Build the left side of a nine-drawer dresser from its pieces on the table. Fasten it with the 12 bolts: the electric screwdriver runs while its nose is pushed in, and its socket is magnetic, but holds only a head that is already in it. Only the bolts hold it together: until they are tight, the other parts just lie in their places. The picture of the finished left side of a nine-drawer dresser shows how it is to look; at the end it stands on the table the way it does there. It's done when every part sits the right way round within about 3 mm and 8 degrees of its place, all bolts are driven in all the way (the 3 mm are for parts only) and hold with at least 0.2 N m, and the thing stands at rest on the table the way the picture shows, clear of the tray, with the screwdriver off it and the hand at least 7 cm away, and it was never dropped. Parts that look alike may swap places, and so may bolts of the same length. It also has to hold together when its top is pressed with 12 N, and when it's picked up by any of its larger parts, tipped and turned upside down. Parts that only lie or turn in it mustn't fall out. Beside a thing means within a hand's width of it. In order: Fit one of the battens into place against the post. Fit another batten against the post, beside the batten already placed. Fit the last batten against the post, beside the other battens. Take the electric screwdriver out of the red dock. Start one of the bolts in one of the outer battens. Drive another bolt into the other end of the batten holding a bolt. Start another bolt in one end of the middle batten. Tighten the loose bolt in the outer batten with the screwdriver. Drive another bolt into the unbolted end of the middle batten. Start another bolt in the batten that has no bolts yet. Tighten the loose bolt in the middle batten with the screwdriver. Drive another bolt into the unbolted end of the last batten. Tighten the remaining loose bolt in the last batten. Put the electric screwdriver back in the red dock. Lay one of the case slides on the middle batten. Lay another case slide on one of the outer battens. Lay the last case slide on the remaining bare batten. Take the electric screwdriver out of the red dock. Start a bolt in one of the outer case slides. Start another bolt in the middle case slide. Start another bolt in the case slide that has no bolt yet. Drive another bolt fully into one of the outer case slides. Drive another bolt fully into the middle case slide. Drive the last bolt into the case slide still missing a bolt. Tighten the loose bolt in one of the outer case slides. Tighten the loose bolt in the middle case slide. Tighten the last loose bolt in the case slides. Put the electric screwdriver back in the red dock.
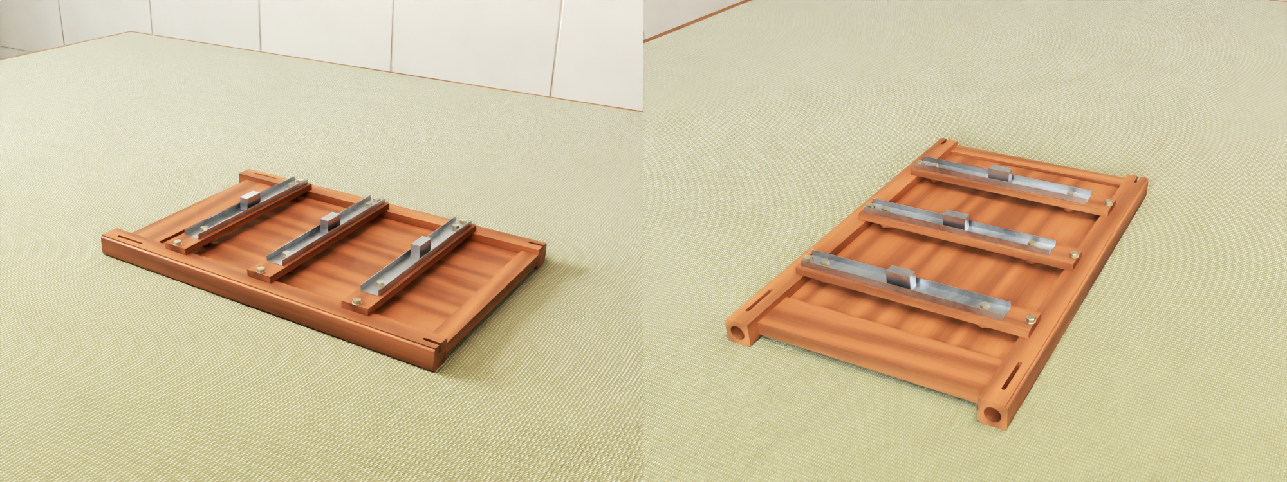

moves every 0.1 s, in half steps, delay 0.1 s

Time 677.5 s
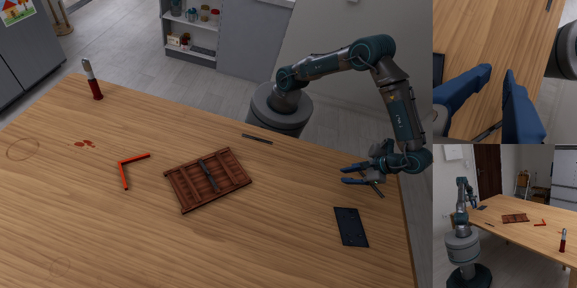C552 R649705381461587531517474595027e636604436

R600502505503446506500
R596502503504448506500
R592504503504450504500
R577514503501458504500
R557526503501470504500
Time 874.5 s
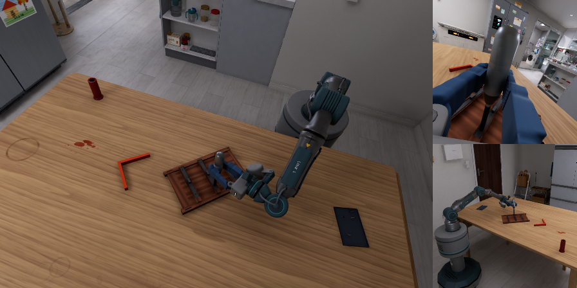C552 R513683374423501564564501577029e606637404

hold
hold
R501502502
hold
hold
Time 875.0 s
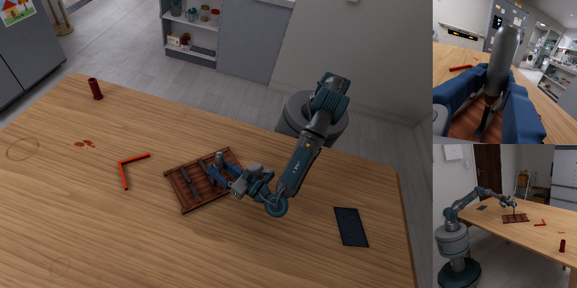C552 R513683374423501564564501577029e606637404

hold
hold
hold
hold
R501498502
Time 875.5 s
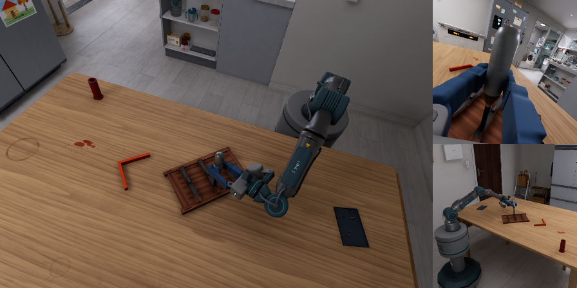C552 R513683374423501564564501577029e606637404

hold
hold
hold
hold
hold
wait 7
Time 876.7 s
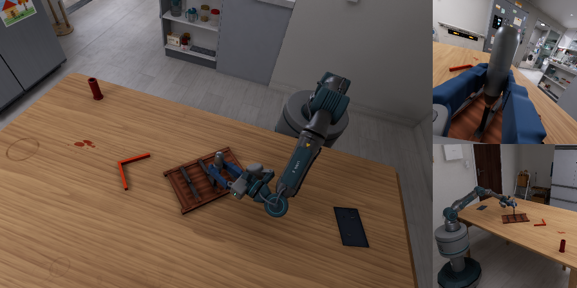C552 R513683374423501564564501577029e606637404

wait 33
R501500502499500498500
R500500506497500497500
R495500509494500492500
R489502515488500486500
R483504520483500480500
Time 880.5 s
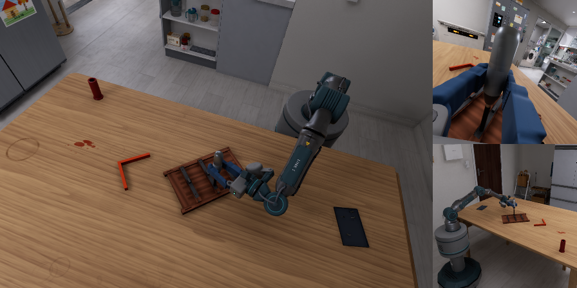C552 R512683374423505564564501577029e606635405

R477510525479500476500
R474512528478498471500
R472516526477498470500
R474514525478500471500
R477508522481500474500
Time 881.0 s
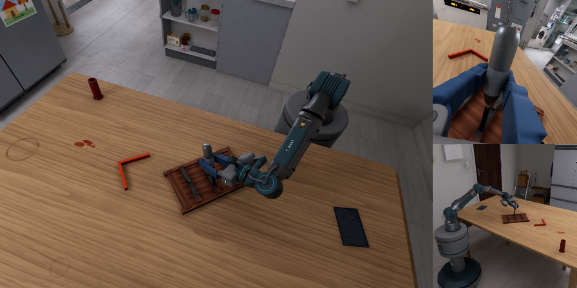C552 R505687381427534560564501577029e603626413

R489492515487498485500
R504474505492496494500
R528466490498490501500
R551464477505486509500
R573470464507482515500
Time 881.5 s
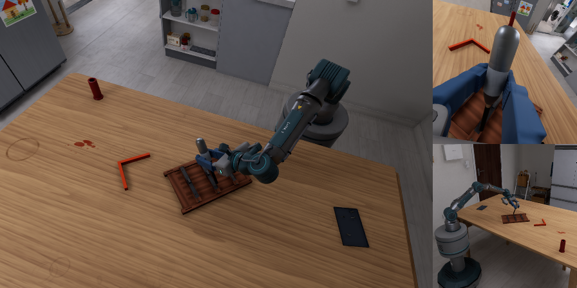C552 R504685383431549553561501579029e603619419

R587476456507480517500
R594482453507478517500
R597486451507476515500
R597486451506474515500
R599484452506474515500
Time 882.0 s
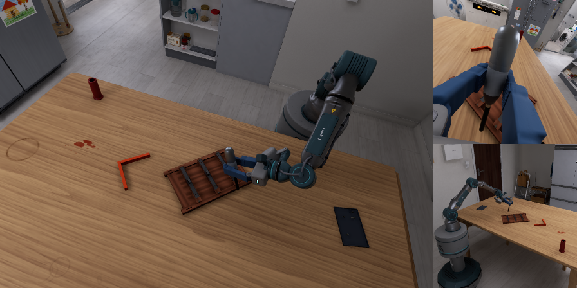C552 R526680371415534540543503590029e619610418

R599484451505474515500
R599484451501472514500
R598488452501470515500
R600490455502468514500
R599494459503468512500
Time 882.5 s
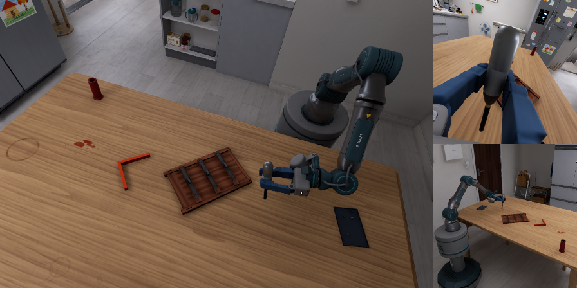C552 R553677357403519516517504598029e635604418

R599494460502468512500
R599492461499466512500
R599492457498464510500
R600490457500464508500
R599492456499462508500
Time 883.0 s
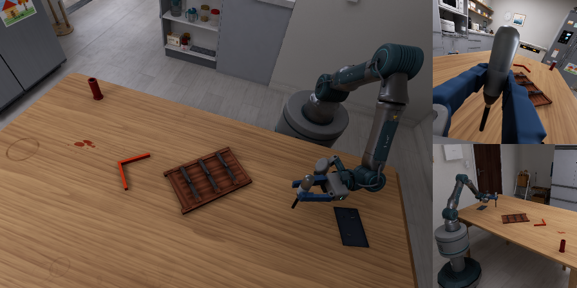C552 R580676345402508484485503599029e649600420

R601494455499460508500
R601494454500460506500
R603492453501460504500
R604490454498458504500
R601492457499458502500
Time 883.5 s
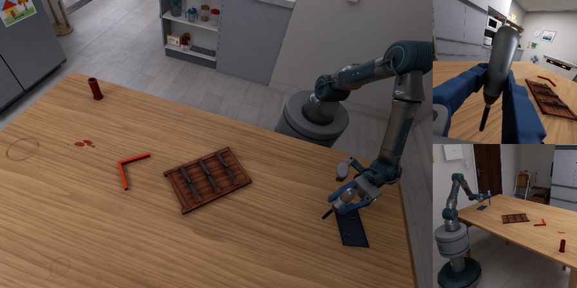C552 R608674332413502450450501587029e659598423

R595498457502460501500
R578508465502466501500
R557522477500474500500
R531532487500484500500
R513538494
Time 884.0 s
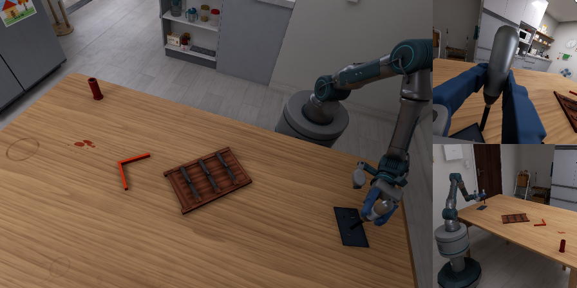C552 R632676322434501425425500566029e665598424

R503534500500498500500
R498522501
R498508501
R498502501
R500498503
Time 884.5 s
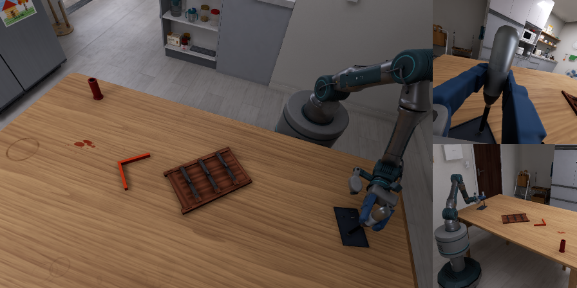C552 R634684321437500423423500563029e666602419

hold
hold
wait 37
R497502503
R497506503
R498510501
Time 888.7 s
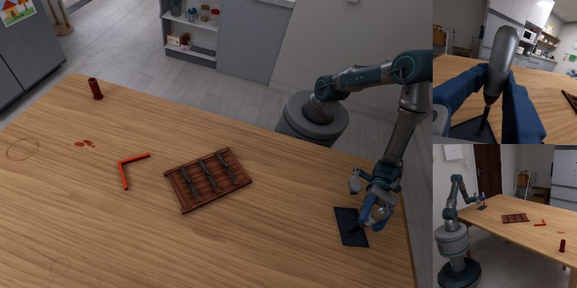C552 R634686321437501423423500563029e666602418

R498508501
R498504501
R498500501
R501500502500502500500
R503498500500506500500
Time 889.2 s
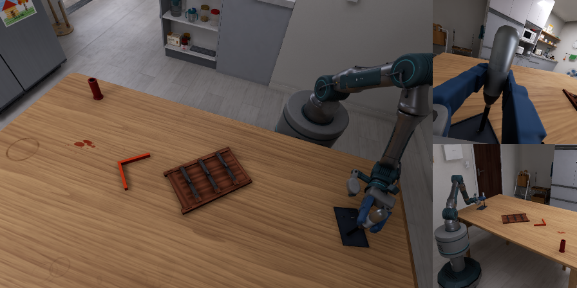C552 R634688321436501423423500564029e666604416

R507498499499514498500
R513498500499524498500
R517498501500532500500
R518496501500534500500
R521496500498536499500
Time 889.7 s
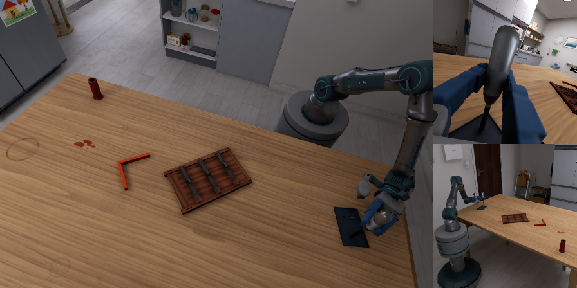C552 R637688320422501437437500578029e672608414

R523498500498536499500
R522498500500536500500
R521498500500534500500
R520498501500532500500
R521496502500528500500
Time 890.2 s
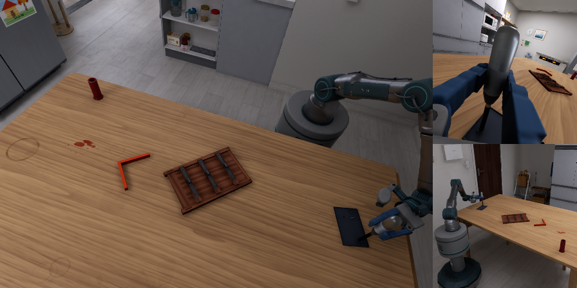C552 R643688320406501466466500594029e681619407

R516496501497524501500
R513498499498518501500
R508498500500516500500
R508498501500514500500
R506498501500508500500
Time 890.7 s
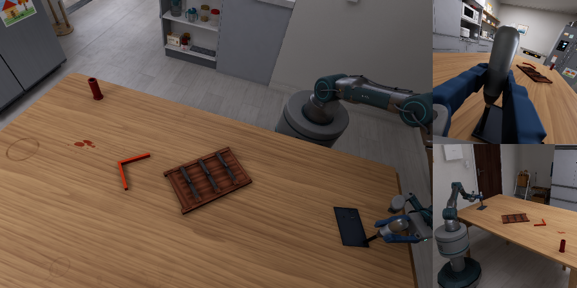C552 R647688319401501486486500599029e685630401

R502496502498504500500
hold
R498490502
R498480502
R493472505498502496500
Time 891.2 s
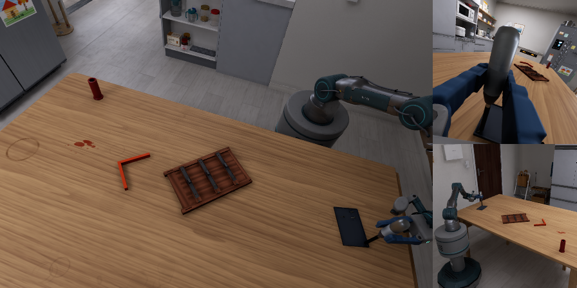C552 R648687319401501489489500599029e685632400

R480472514494504483500
R466480523487508473500
R454496533480512461500
R450514538476516454500
R453524544474520454500
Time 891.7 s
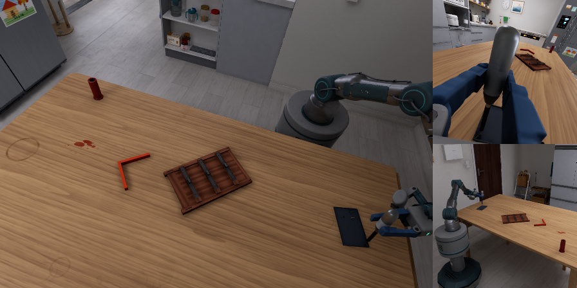C552 R640684324403523495497513599029e680621405

R463530546473522454500
R470534548471522455500
R477534549471524458500
R483536548471528460500
R491540545471528462500
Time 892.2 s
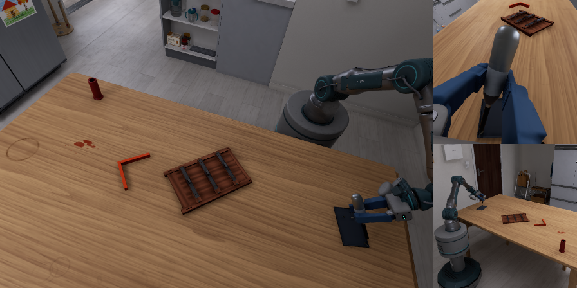C552 R631694337419559503527533590029e669607414

R497544538476524470500
R502544527482516478500
R503536512492508488500
R503524505
R503510501499502498500
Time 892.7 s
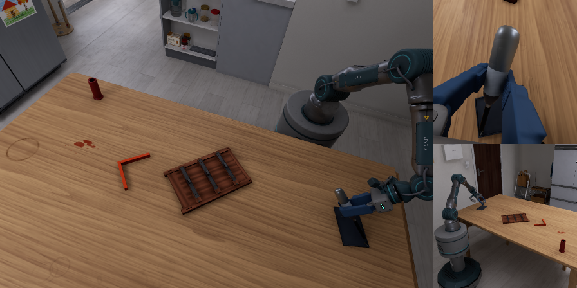C552 R631706343434575504548539578029e663602418

hold
hold
hold
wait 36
R503500500503502498500
R508502497505504494500
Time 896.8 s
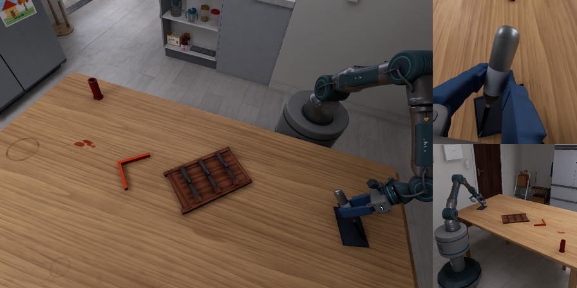C552 R631707343434575504549539578029e663603418

R508506494504504495500
R506508495502502496500
R503508498502502499500
R503504500
R503500500
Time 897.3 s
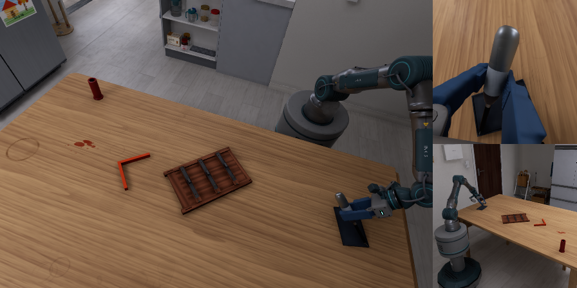C552 R633709342437577509553534578029e663606414

R503498500
R502498499
R502498499
hold
R502498499499500498500
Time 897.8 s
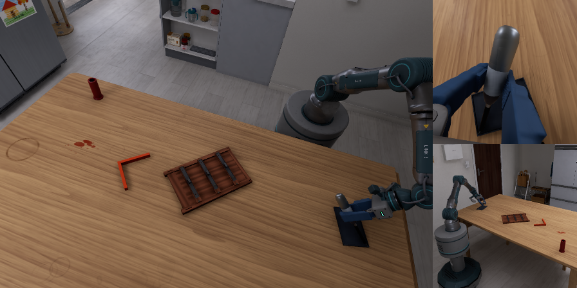C552 R634710341437577509553534578029e664606414

R501504502494502495500
R500510507488502491500
R500514510487504490500
R500516507487504487500
R501516507487504487500
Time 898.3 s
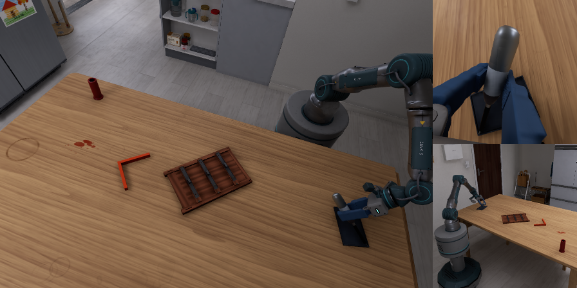C552 R634713342442582504557537573029e662604416

R503514508489506489500
R505506506500508484500
R505498506512510480500
R505496506519512476500
R507496507518512475500
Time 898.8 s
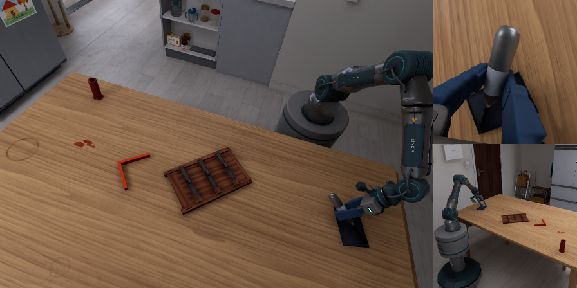C552 R635716344456589508567527569029e659603417

R505496509519512476500
R506496508518512476500
R506496505520512475500
R506494505520512475500
R508494506518512476500
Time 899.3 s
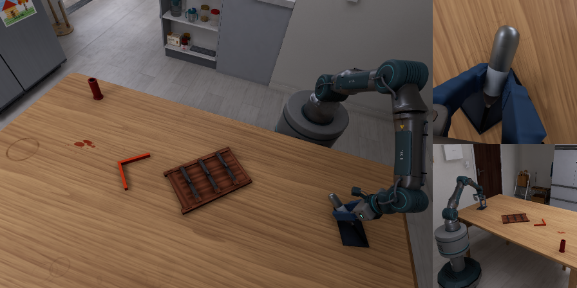C552 R637716345480594528578498563029e653608411

R508494506518512476500
R506492505520512475500
R505492503520510475500
R505492503518510476500
R506492506519510476500
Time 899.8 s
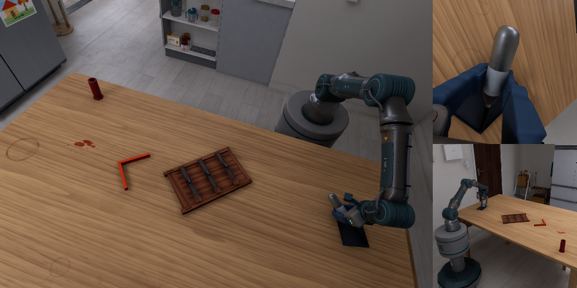C552 R639715346506589545580469551029e646617404

R504492505518512476500
R503494504517510477500
R503496504510506485500
R504498502
R502498501498500499500
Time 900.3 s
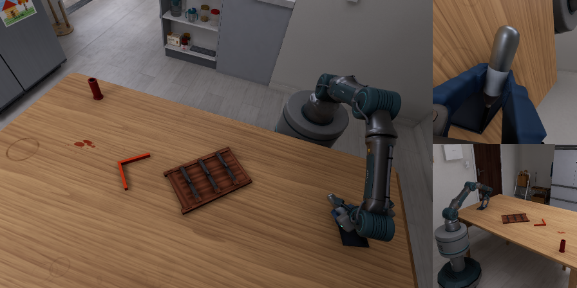C552 R640714346525580555576449539029e639626398

hold
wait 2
R502496501500500500500
hold
hold
R500498500
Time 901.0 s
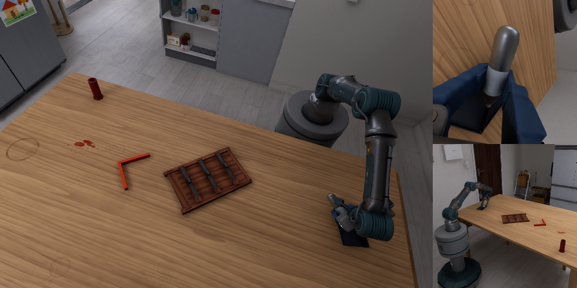C552 R640714346526580555576449539029e639627398

hold
hold
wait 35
R499494502
R498492504
R496480505
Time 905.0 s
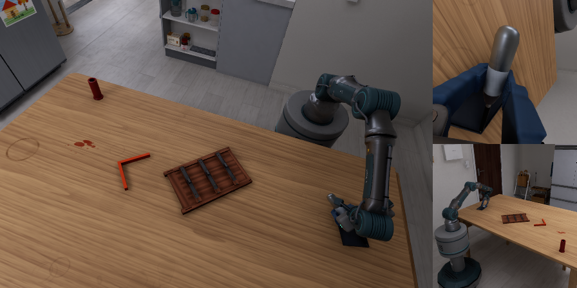C552 R640714346526580555576449539029e639627398

R492462508499500502500
R480446511499498506500
R460438515500498515500
R439442519500496524500
R421452523502494534500
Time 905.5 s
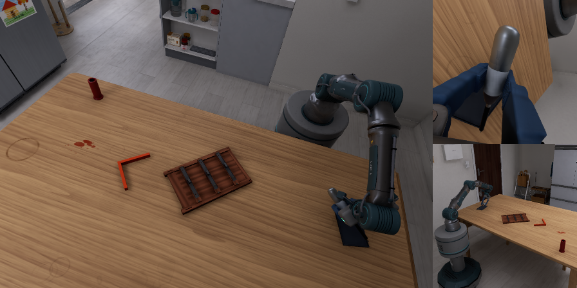C552 R635704348521581554579453540029e638621402

R410464522502492538500
R405470521502490541500
R402472521504488542500
R404474520503486542500
R404476518502486542500
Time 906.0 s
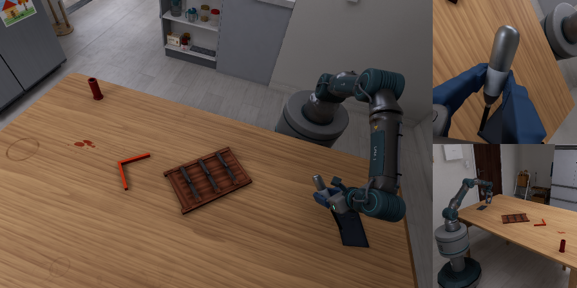C552 R612695353489582556587481545029e637615407

R402476518504484541500
R402478517506482538500
R401476513506480536500
R400474512507478538500
R402474514507476536500
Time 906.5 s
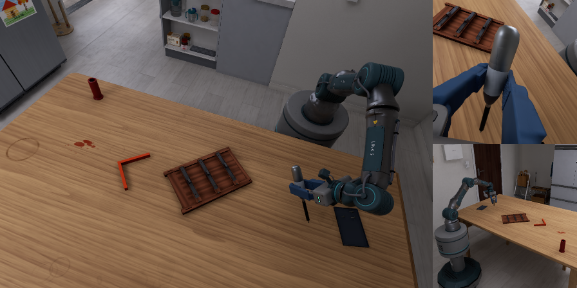C552 R585689358454569555581509557029e636612409

R403474513509476533500
R401474509509474532500
R400476506510474530500
R400476505511472527500
R400478505512472526500
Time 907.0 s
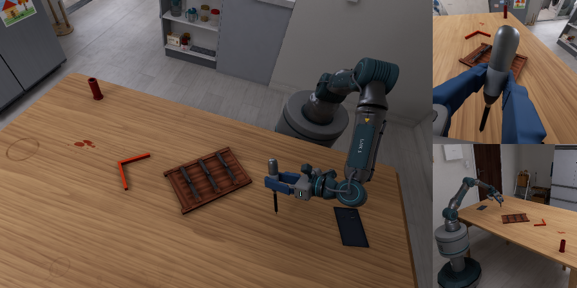C552 R558683360425547547562525575029e632610412

R401478506514470526500
R401480505515470524500
R402480505516470521500
R400482502517470520500
R399484497519468519500
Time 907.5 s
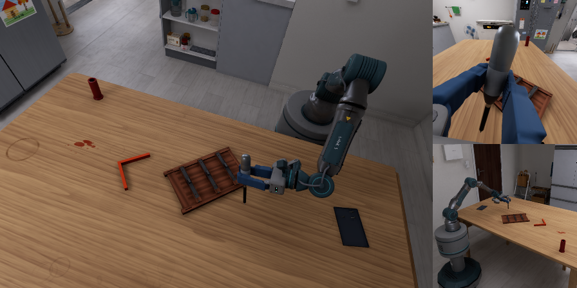C552 R530678362407523529535525591029e623610416

R398488497520468516500
R401486497519468515500
R407488497519468514500
R415494497520470510500
R429504496518474508500
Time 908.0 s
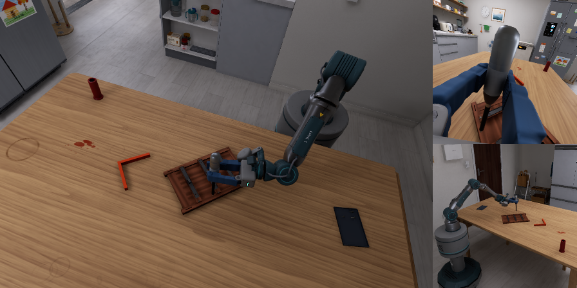C552 R503675361400505504505511599029e610612420

R449514494513482507500
R472518494508488504500
R490516498
R500510500
hold
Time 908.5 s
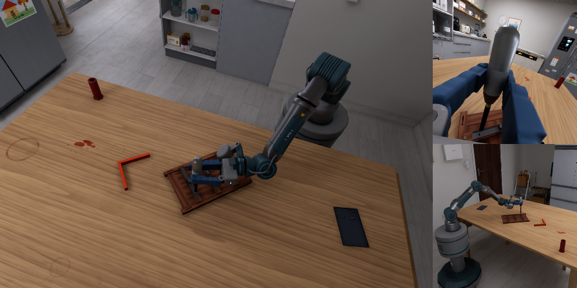C552 R490679359401501490490500600029e602617422

hold
hold
hold
R502496502
hold
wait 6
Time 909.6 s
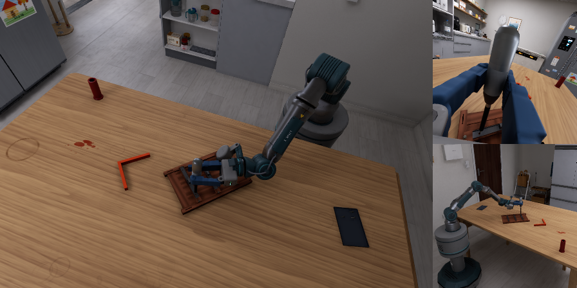C552 R490679359401501490490500599029e602617422

hold
hold
hold
hold
hold
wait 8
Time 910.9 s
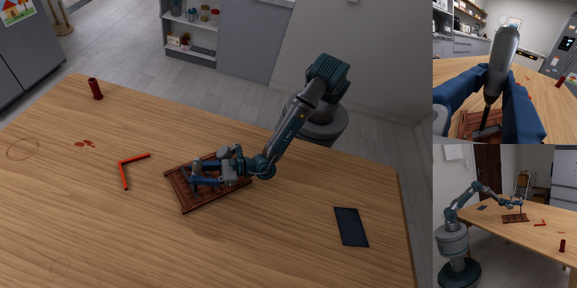C552 R490679359401501490490500599029e602617422

hold
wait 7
R504496500
R504500498
R504500498
hold
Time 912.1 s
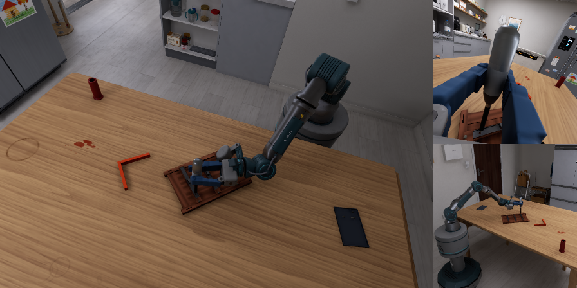C552 R490680359401501490490500599029e602617422

R502498500
hold
R502500502
hold
R504498502
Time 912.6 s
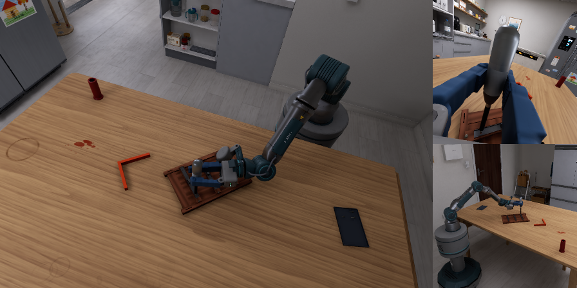C552 R490681359401501490490500599029e602618421

hold
R504498500
hold
R502498502
hold
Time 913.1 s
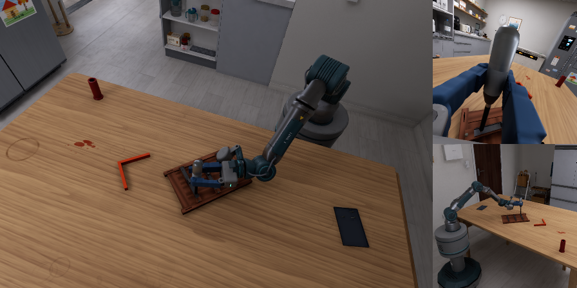C552 R491681359401501490490500599029e602618421

hold
R502496500
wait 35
R504496502
R504498502
R502500502
R502500502
